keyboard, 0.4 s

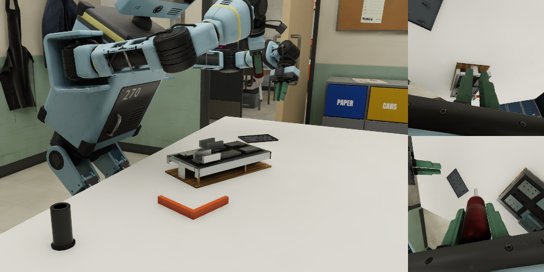R 181 88 1268, 19 87 45, -1 46 -89, 34. L 305 224 1476, -21 85 -48, 69 -22 -69, 12. Base. Camera 422, 0 25 97, 100 -2 0

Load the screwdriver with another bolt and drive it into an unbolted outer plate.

R> a83 f9 s41 k9 j4 x33 L> a11 f16 w19 i1 e14 l9
